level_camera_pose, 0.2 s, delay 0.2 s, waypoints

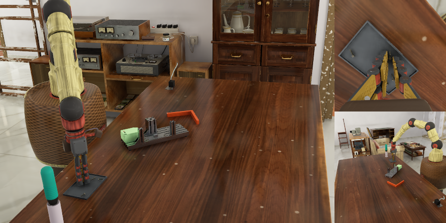R -344 787 1256, 0 100 0, -45 0 90, 10. Base. Camera 809, -2 39 92, 100 4 0
R414697564500600500455500590010 B500500500

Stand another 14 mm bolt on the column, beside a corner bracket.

R414697564500600500455500589007
